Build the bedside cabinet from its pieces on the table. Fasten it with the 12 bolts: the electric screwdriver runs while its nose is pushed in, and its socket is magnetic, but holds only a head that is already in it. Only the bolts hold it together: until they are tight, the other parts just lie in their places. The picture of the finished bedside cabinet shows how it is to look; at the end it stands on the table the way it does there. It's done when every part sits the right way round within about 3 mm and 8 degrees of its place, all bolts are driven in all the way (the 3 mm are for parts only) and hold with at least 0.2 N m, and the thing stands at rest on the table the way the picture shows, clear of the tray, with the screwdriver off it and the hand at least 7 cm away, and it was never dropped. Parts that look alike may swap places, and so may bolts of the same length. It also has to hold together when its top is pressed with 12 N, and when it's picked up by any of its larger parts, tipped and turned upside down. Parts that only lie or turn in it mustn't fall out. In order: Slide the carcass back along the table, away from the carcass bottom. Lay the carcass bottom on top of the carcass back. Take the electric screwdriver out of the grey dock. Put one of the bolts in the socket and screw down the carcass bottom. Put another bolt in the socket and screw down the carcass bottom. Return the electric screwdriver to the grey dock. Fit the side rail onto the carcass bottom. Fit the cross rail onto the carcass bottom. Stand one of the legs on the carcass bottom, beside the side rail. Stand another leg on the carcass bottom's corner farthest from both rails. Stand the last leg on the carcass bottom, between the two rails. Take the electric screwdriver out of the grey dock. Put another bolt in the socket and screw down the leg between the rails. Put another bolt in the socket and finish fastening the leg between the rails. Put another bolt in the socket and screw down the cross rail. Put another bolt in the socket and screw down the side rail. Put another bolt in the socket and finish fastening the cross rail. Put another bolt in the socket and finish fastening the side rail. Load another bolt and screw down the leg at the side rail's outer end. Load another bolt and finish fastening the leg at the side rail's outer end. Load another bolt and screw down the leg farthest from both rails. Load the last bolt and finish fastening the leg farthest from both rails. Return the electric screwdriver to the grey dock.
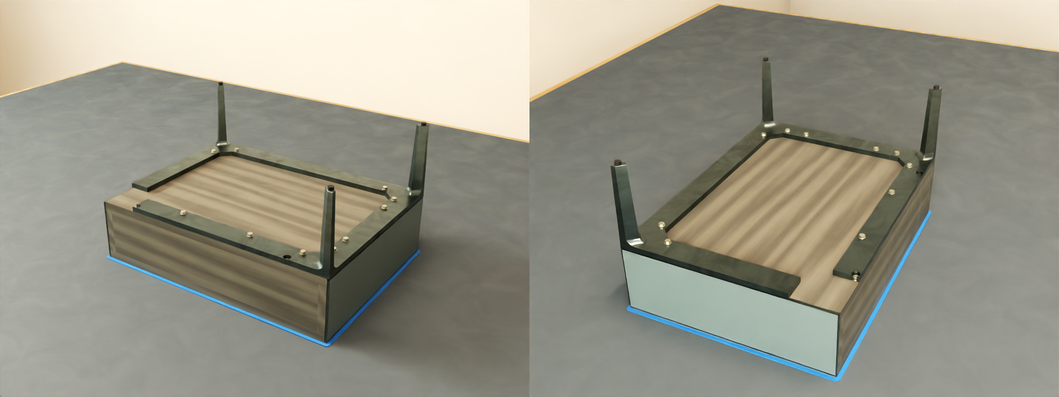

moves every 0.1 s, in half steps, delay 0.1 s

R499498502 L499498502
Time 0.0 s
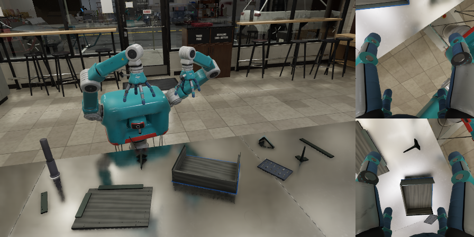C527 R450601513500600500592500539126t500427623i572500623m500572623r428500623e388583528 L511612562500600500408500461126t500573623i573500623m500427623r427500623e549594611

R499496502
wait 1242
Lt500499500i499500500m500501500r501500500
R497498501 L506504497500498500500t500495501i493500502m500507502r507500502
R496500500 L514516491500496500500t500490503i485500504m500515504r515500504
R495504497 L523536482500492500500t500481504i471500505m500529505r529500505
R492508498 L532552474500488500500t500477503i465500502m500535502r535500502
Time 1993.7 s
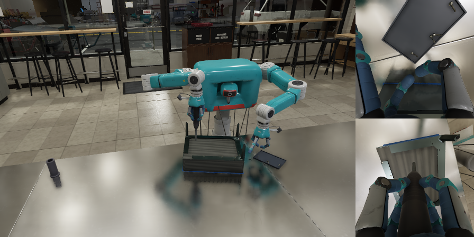C527 R519635520500600500587500549025t500481622i518500622m500519622r481500622e459596557 L606682516500600500570500429007t500510611i596500609m500490612r403500608e663616559

Ri466503475r534503476 L501518503500484500500
Ri466503475r534503476 L501504503
Ri466503475r534503476
Ri466503475r534503476
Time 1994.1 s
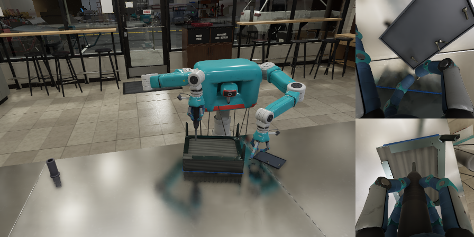C527 R519635520500600500587500549025t500481622i518500622m500519622r481500622e459596557 L606685516500600500575500434007t500510611i596500609m500490612r403500608e663617560

Ri466503475r534503476
Ri466503475r534503476
Ri466503475r534503476
Ri466503475r534503476
Ri466503475r534503476
Ri466503475r534503476
Ri466503475r534503476
Ri466503475r534503476
Ri466503475m499463470r534503476
Ri466503475m499463470r534503476
Ri466503475m499463470r534503476
Ri466503475m499463470r534503476
Ri466503475m499463470r534503476
Ri466503475m499463470r534503476
Ri466503475m499463470r534503476
Ri466503475m499463470r534503476
Ri466503475m499463470r534503476
Ri466503475m499463470r534503476
Ri466503475m499463470r534503476 L499502502
Ri466503475m499463470r534503476 L499508502
Ri466503475m499463470r534503476 L500520504
Ri466503475m499463470r534503476 L500528504500502500500
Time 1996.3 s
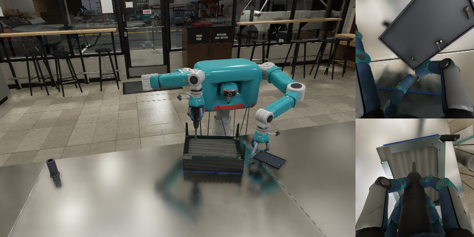C527 R519635520500600500587500549025t500481622i518500622m500519622r481500622e459596557 L606687516500600500575500434007t500510611i596500609m500490612r403500608e663619560

Ri466503475m499463470r534503476 L500532504
Ri466503475m499463470r534503476 L500532504
Ri466503475m499463470r534503476 L501528503
Ri466503475m499463470r534503476 L504518502
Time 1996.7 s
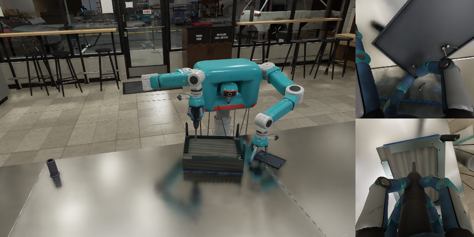C527 R519635520500600500587500549025t500481622i518500622m500519622r481500622e459596557 L606694516500600500574500433007t500510611i596500609m500490612r403500608e662622560

Ri466503475m499463470r534503476 L503510504
Ri466503475m499463470r534503476 L501506503
Ri466503475m499463470r534503476 L502504501
Ri466503475m499463470r534503476 L504504500
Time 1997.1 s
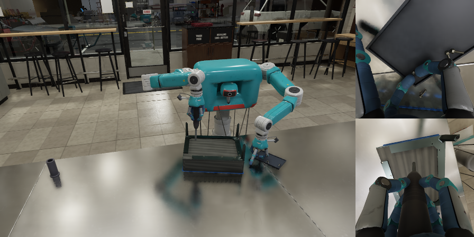C527 R519634520500600500587500549025t500481622i518500622m500519622r481500622e459596557 L607697517500600500574500433006t500510611i596500609m500491610r403500608e662624561

Ri466503475m499463470r534503476 L506502501
Ri466503475m499463470r534503476 L507502499m500498502
Ri466503475m499463470r534503476 L505502498m500497503
Ri466503475m499463470r534503476
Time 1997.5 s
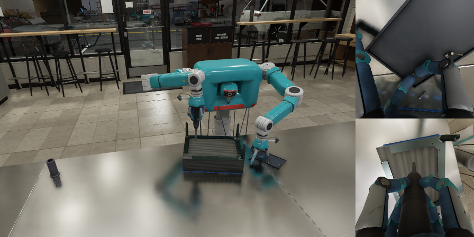C527 R519635520500600500587500549025t500481622i518500622m500519622r481500622e459596557 L608697516500600500574500433006t500510611i596500609m500491610r403500608e662624561

Ri466503475m499463470r534503476 L502498501
Ri466503475m499463470r534503476 L499494502m500497503
Ri466503475m499463470r534503476 L499490502
Ri466503475m499463470r534503476 L498484504500502500500
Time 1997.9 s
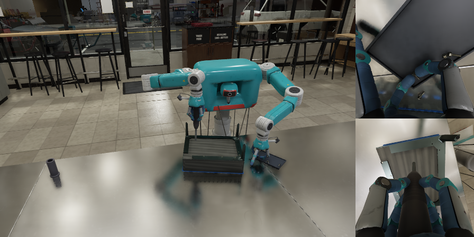C527 R519635520500600500587500549025t500481622i518500622m500519622r481500622e459596557 L608697516500600500574500433007t500510611i596500609m500490611r403500608e662624561

Ri466503475m499463470r534503476 L497474501500508500500
Ri466503475m499463470r534503476 L496466498500516500500m500501499
Ri466503475m499463470r534503476 L496464500498524499500
Ri466503475m499463471r534503476 L493468501498526499500
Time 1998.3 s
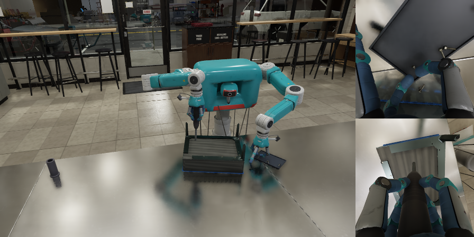C527 R519635520500600500587500549025t500481622i518500622m500519622r481500622e459596557 L607691515500600500568500427008t500510611i596500609m500489612r403500608e662620560

Ri466503475m499463471r534503476 L496478500500520500500m500501499
Ri466503475m499463470r534503476 L498486499500512500500
Ri466503475m499463470r534503476 L500492500
Ri466503475m499463470r534503476
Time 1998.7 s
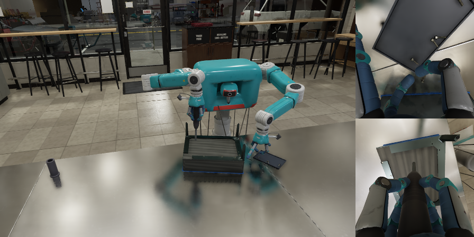C527 R519635520500600500587500549025t500481622i518500622m500519622r481500622e459596557 L606688515500600500558500419007t500510611i596500609m500490611r403500608e662619560

Ri466503475m499463471r534503476
Ri466503475m499463471r534503476
Ri466503475m499463470r534503476
Ri466503475m499463470r534503476
Ri466503475m499463470r534503476
Ri466503475m499463471r534503476
Ri466503475m499463471r534503476
Ri466503475m499463471r534503476
Ri466503475m499463470r534503476
Ri466503475m499463470r534503476
Ri466503475m499463471r534503476
Ri466503475m499463471r534503476
Ri466503475m499463471r534503476
Ri466503475m499463470r534503476
Ri466503475m499463470r534503476
Ri466503475m499463471r534503476
Ri466503475m499463471r534503476
Ri466503475m499463471r534503476
Ri466503475m499463470r534503476
Ri466503475m499463470r534503476 L499502502
Rt500524486i466503475m499463471r534503476 L499510502
Ri466503475m499463471r534503476 L497522501502500501500
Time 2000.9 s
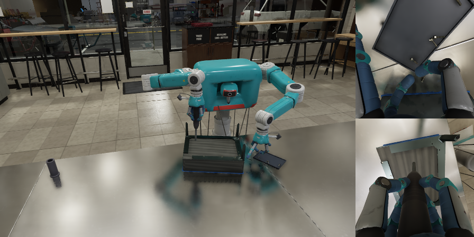C527 R519635520500600500587500549025t500481622i518500622m500519622r481500622e459596557 L606689515500600500558500419007t500510611i596500609m500490611r403500608e662619560

Ri466503475m499463470r534503476 L496532498
Ri466503475m499463470r534503476 L496534498
Ri466503475m499463470r534503476 L497528501
Ri466503475m499463470r534503476 L499518502
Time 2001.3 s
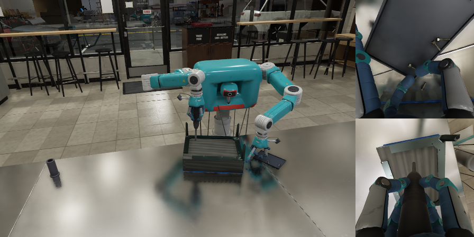C527 R519635520500600500587500549025t500481622i518500622m500519622r481500622e459596557 L606696515500600501558501419007t500510611i596500609m500490611r403500608e659624560

Ri466503475m499463470r534503476 L501510503
Ri466503475m499463470r534503476
Ri466503475m499463470r534503476 L502506501m500498502
Ri466503475m499463470r534503476 Lm500497503
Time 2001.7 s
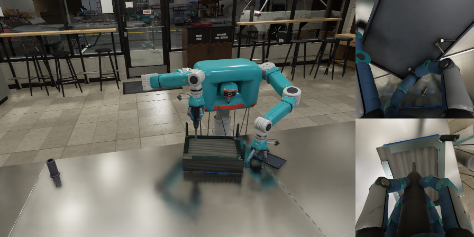C527 R519635520500600500587500549025t500481622i518500622m500519622r481500622e459596557 L605697515499600501558501419005t500510611i596500609m500492609r403500608e659624560

Ri466503475m499463470r534503476 Lm500497504
Ri466503475m499463471r534503476 Lm500496504
Ri466503475m499463471r534503476 Lm500496505
Ri466503475m499463471r534503476 Lt500500501m500495505
Ri466503475m499463470r534503476
Ri466503475m499463470r534503476 Lm500494506
Ri466503475m499463471r534503476
Ri466503475m499463471r534503476 Lm500494506
Ri466503475m499463471r534503476 Lm500493506
Ri466503475m499463471r534503476
Ri466503475m499463471r534503476
Ri466503475m499463471r534503476 Lm500492506
Ri466503475m499463471r534503476
Ri466503475m499463471r534503476
Ri466503475m499463471r534503476 Lm500492506
Ri466503475m499463471r534503476 Lm500491506
Ri466503475m499463471r534503476
Ri466503475m499463471r534503476
Ri466503475m499463471r534503476 L502506505m500491506
Ri466503475m499463471r534503476 L503502506
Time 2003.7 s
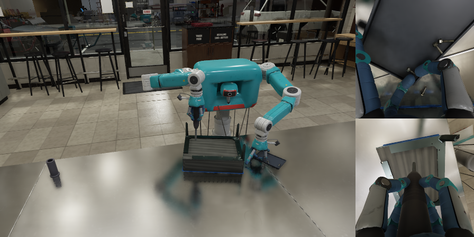C527 R519635520500600500587500549025t500481622i518500622m500519622r481500622e459596557 L606697514499600501558501419006t500510612i596500609m500491611r403500608e659624560

Ri466503475m499463471r534503476 L505502507m500491506
Ri466503475m499463471r534503476 L505506507m500491506
Ri466503475m499463471r534503476 L503510508
Ri466503475m499463471r534503476 Lt500495500m500500503
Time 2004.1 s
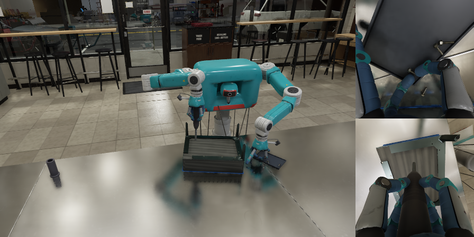C527 R519635520500600500587500549025t500481622i518500622m500519622r481500622e459596557 L606697515499600501558501419006t500510612i596500609m500490612r403500608e660624560

Ri466503475m499463471r534503476 Lm500504501
Ri466503475m499463471r534503476 Lt500494499m500504500
Ri466503475m499463471r534503476 Lm500504501
Rt500525485i466503475m499463471r534503476 Lt500498498i499500500m500502498r501500501
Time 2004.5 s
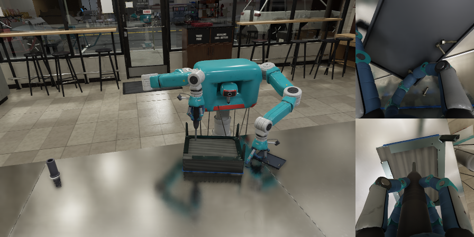C527 R519635520500600500587500549025t500481622i518500622m500519622r481500622e459596557 L606697515499600501558501419000t500506612i596500609m500494611r403500608e660624560

Ri466503475m499463471r534503476 Lt500497497i497500502m500504497r503500503
Ri466503475m499463471r534503476 L504508502i496500503r505500504
Ri466503475m499463471r534503476 Lt500496497i495500504r505500504
Ri466503475m499463471r534503476 Li495500504m500505497r505500504
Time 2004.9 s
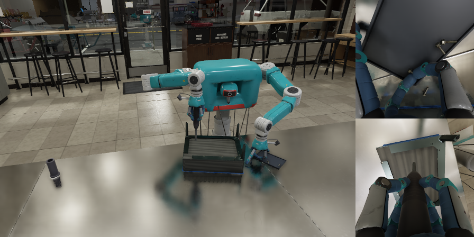C527 R519635520500600500587500549025t500481622i518500622m500519622r481500622e459596557 L606697515499600501558501419000t500506611i593500611m500494610r407500611e660624560

Ri466503475m499463471r534503476 Lt500495497i495500504m500506497r505500504
Ri466503475m499463471r534503476 Li494500504r505500504
Ri466503475m499463471r534503476 L504502502i494500504r506500504
Ri466503475m499463471r534503476 L504498502r504500503
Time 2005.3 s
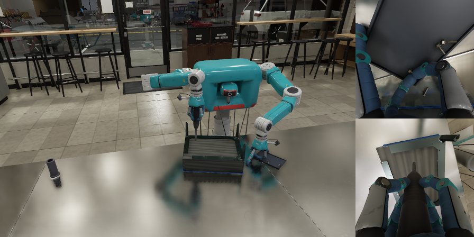C527 R519635520500600500587500549025t500481622i518500622m500519622r481500622e459596557 L606697515499600501558501419000t500505611i589500614m500494610r411500615e660624560

Ri466503475m499463471r534503476 L502492501i494500504m500506496
Ri466503475m499463471r534503476 L502486501r504500503
Ri466503475m499463471r534503476 L499480502i494500503r502500502
Ri466503475m499463471r534503476 L499476502i494500503
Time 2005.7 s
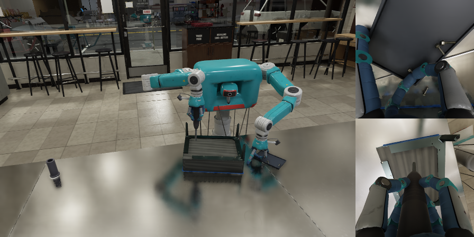C527 R519635520500600500587500549025t500481622i518500622m500519622r481500622e459596557 L606696515500600501558501419000t500505611i585500617m500494611r415500618e660623560

Ri466503475m499463471r534503476 L499476502i494500503m500507495
Ri466503475m499463471r534503476 L499476502i495500503
Ri466503475m499463471r534503476
Ri466503475m499463471r534503476 L501494503i496500502
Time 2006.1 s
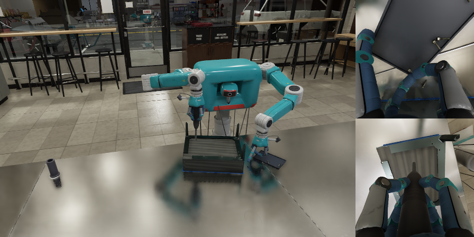C527 R519634520500600500587500549025t500481622i518500622m500519622r481500622e459596557 L606692515500600501558501419000t500505611i579500620m500494611r417500619e661621560

Ri466503475m499463471r534503476
Ri466503475m499463471r534503476
Ri466503475m499463471r534503476 Lt500496497
Ri466503475m499463471r534503476
Ri466503475m499463471r534503476
Ri466503475m499463471r534503476
Ri466503475m499463471r534503476
Ri466503475m499463471r534503476 Lm500507494
Ri466503475m499463471r534503476
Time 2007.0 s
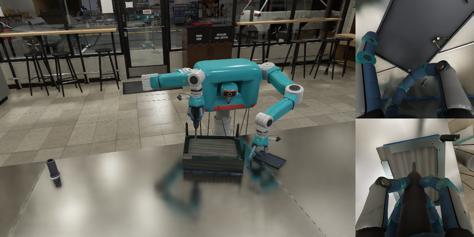C527 R519635520500600500587500549025t500481622i518500622m500519622r481500622e459596557 L606691515500600501558501419000t500505611i575500622m500494611r417500619e661621560

Ri466503475m499463471r534503476
Ri466503475m499463471r534503476 L499496502
Ri466503475m499463471r534503476
Ri466503475m499463471r534503476
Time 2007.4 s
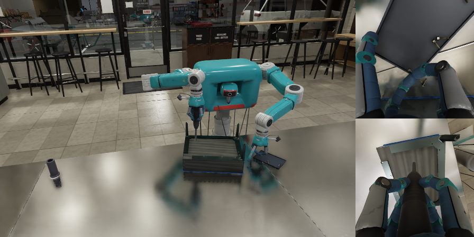C527 R519635520500600500587500549025t500481622i518500622m500519622r481500622e459596557 L606691515500600501558501419000t500505611i575500622m500494610r417500619e661621560

Ri466503475m499463471r534503476
Ri466503475m499463471r534503476
Ri466503475m499463471r534503476
Ri466503475m499463471r534503476
Ri466503475m499463471r534503476
Ri466503475m499463471r534503476
Ri466503475m499463471r534503476
Ri466503475m499463471r534503476
Ri466503475m499463471r534503476
Ri466503475m499463471r534503476
Ri466503475m499463471r534503476 Lm500507495
Ri466503475m499463471r534503476 L501494503
Ri466503475m499463471r534503476 L502486501500502500500
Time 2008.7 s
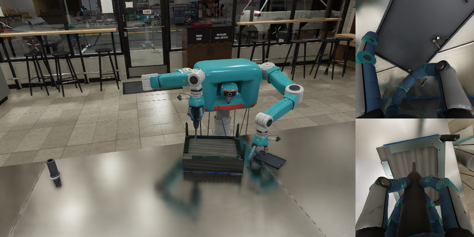C527 R519635520500600500587500549025t500481622i518500622m500519622r481500622e459596557 L606691515500600501558501419000t500505611i575500622m500494610r417500619e661620560

Ri466503475m499463471r534503476 L502480501497506501500
Ri466503475m499463471r534503476 L502482501495516504500
Ri466503475m499463471r534503476 L501486503495526506500
Ri466503475m499463471r534503476 L501490503494532508500
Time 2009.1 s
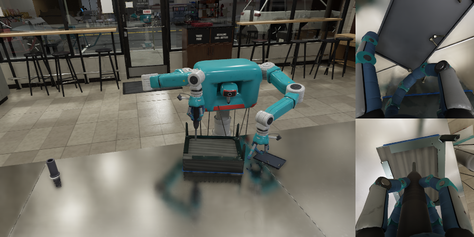C527 R519635520500600500587500549025t500481622i518500622m500519622r481500622e459596557 L606688515498600499553500415000t500505611i575500622m500495610r417500619e663619560

Ri466503475m499463471r534503476 L501488503492534507500
Ri466503475m499463471r534503476 L501486503492534507500
Ri466503475m499463471r534503476 L500486504492534507500
Ri466503475m499463471r534503476 L500488504494534508500
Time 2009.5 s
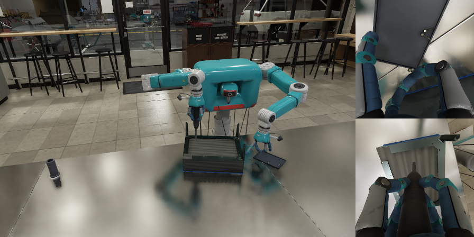C527 R519635520500600500587500549025t500481622i518500622m500519622r481500622e459596557 L606686515491599494527497404000t500505611i575500622m500495610r417500619e669618561

Ri466503475m499463471r534503476 L501488503494534508500
Ri466503475m499463471r534503476 L501488503491534509500
Ri466503475m499463471r534503476 L502488501491534509500
Ri466503475m499463471r534503476 L502488501494534508500
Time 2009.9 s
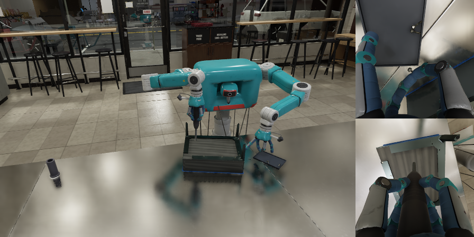C527 R519635520500600500587500549025t500481622i518500622m500519622r481500622e459596557 L606684516484598492505493400000t500505611i575500622m500495610r417500619e672618562

Ri466503475m499463471r534503476 L500488500494534508500
Ri466503475m499463471r534503476 L499488502492534507500
Ri466503475m499463471r534503476 L501488503491534509500
Ri466503475m499463471r534503476 L501488503493534510500
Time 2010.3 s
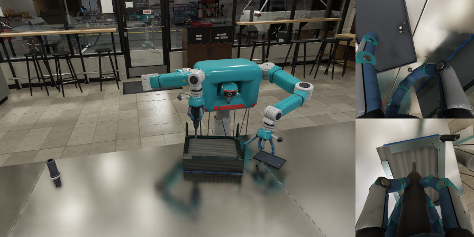C527 R519635520500600500587500549025t500481622i518500622m500519622r481500622e459596557 L606682515477597492479487403000t500505611i575500622m500495610r417500619e676618563

Ri466503475m499463471r534503476 L501488503494534508500
Ri466503475m499463471r534503476 L500486500492534507500
Ri466503475m499463471r534503476 L502486501489534508500
Ri466503475m499463471r534503476 L504488502487532507500t500496497
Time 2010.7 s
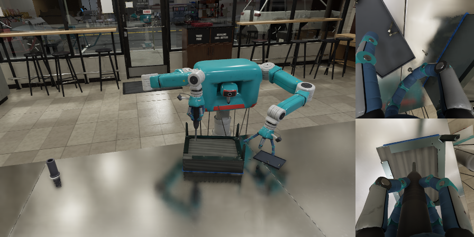C527 R519635520500600500587500549025t500481622i518500622m500519622r481500622e459596557 L606680516469595493456479413000t500505611i575500622m500495610r417500619e679619565

Ri466503475m499463471r534503476 L501488503486530506500
Ri466503475m499463471r534503476 L501488503483530507500
Ri466503475m499463471r534503476 L501488503481530506500
Ri466503475m499463471r534503476 L502488501481530506500
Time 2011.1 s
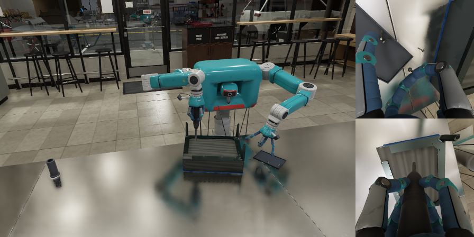C527 R519635520500600500587500549025t500481622i518500622m500519622r481500622e459596557 L607678516461592491436466431000t500505611i575500622m500495610r417500619e683620567

Ri466503475m499463471r534503476 L502488501481530506500
Ri466503475m499463471r534503476 L503488504481530506500m500506496
Ri466503475m499463471r534503476 L501488503481530506500
Ri466503475m499463471r534503476 L502490501481530506500
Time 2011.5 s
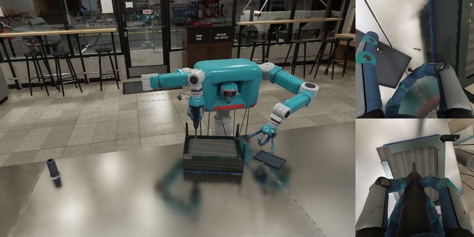C527 R519635520500600500587500549025t500481622i518500622m500519622r481500622e459596557 L607676516456589488425456450000t500505611i575500622m500495610r417500619e686621568

Ri466503475m499463471r534503476 L502490501481530506500
Ri466503475m499463471r534503476 L501488503481530506500t500495497
Ri466503475m499463471r534503476 L498486504481530506500
Ri466503475m499463471r534503476 L499486502481530506500
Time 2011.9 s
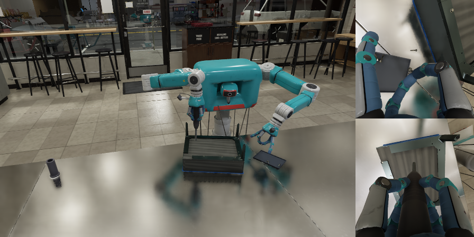C527 R519635520500600500587500549025t500481622i518500622m500519622r481500622e459596557 L607674516448584486418446479000t500504611i575500622m500495610r417500619e689623571

Ri466503475m499463471r534503476 L502488501481530506500m500507495
Ri466503475m499463471r534503476 L502488501482530509500
Ri466503475m499463471r534503476 L501488503480530508500
Ri466503475m499463471r534503476 L501488503481528506500
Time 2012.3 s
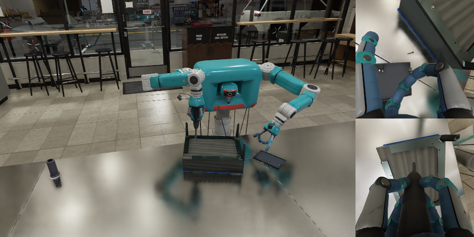C527 R519635520500600500587500549025t500481622i518500622m500519622r481500622e459596557 L607672515441579487420441506000t500504611i575500622m500495610r417500619e691626573

Ri466503475m499463471r534503476 L501488503479528505500
Ri466503475m499463471r534503476 L501490503479528505500
Ri466503475m499463471r534503476 L500488504477526506500
Ri466503475m499463471r534503476 L502490505475524505500
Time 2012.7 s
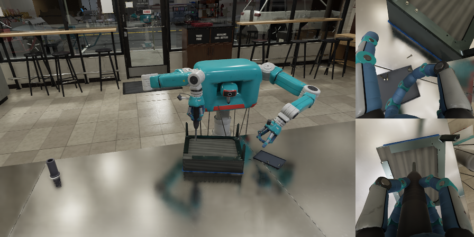C527 R519635520500600500587500549025t500481622i518500622m500519622r481500622e459596557 L607670515435575488426441532000t500504611i575500622m500495610r417500619e692628574

Ri466503475m499463471r534503476 L505490507473524504500
Ri466503475m499463471r534503476 L507490508472524506500
Ri466503475m499463471r534503476 L506492510472522506500
Ri466503475m499463471r534503476 L504492509472522506500
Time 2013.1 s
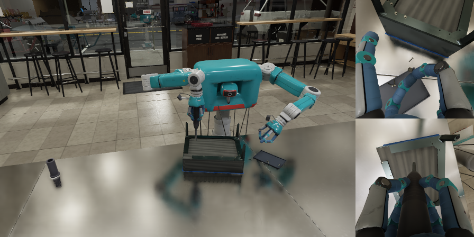C527 R519635520500600500587500549025t500481622i518500622m500519622r481500622e459596557 L608668517430570485436447556000t500504611i575500622m500495610r417500619e695631578

Ri466503475m499463471r534503476 L504492509472522506500
Ri466503475m499463471r534503476 L504492509472522506500
R504494502i466503475m499463471r534503476 L504492509472522506500
R513492500502500496500i466503475m499463471r534503476 L504492509473522504500
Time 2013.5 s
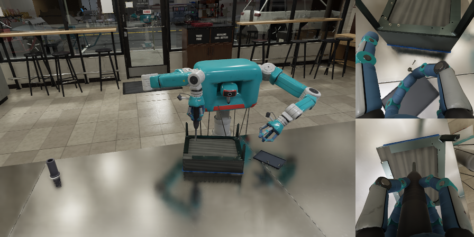C527 R520635520500600500587500549025t500481622i518500622m500519622r481500622e460596557 L609667518425563483449459576000t500504611i575500622m500495610r417500619e698635581

R530490495504500493500i466503475m499463471r534503476 L504492509471522503500
R552486487509500487500i466503475m499463471r534503476 L505492507472522506500
R575484482512500481500i466502475m499463471r534503476 L505490507472522506500
R587482480514500478500i466502475m499463471r534503476 L505492507472522506500
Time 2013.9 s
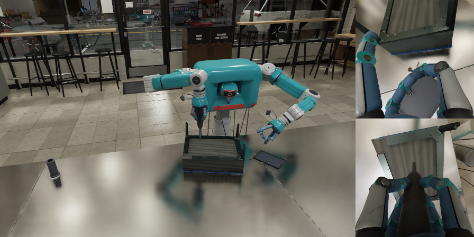C527 R528633518508600506587490549025t500481622i518500622m500519622r481500622e467598551 L610666519420557484464476590000t500504611i575500622m500495610r417500619e699638584

R594482479515500476500i466502475m499463471r534503476 L505492507472522506500
R596482480515500476500i466502475m499463471r534503476 L503492506475520505500
R596482480515500476500i466502475m499463471r534503476 L503494506478518504500
R595482482515500476500i466502475m499463471r534503476 L504494505483512502500
